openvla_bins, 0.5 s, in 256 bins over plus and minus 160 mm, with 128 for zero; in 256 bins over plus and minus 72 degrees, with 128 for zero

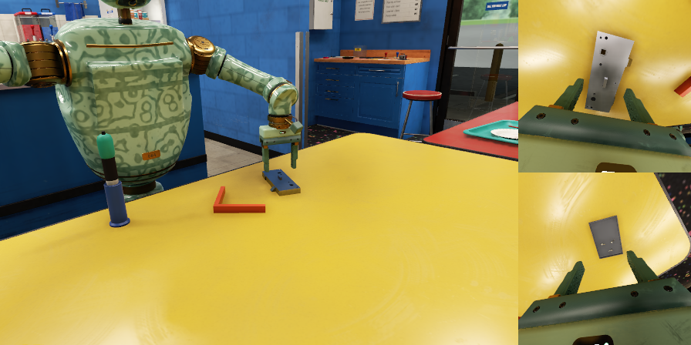R -540 119 517, 3 94 35, -99 9 -15, 77. L 62 -20 1064, 3 93 36, -96 12 -25, 74. Base. Camera 411, -3 -94 -35

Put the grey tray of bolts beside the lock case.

127 168 144 127 127 128 214 128 128 128 128 128 128 171 128 128 128
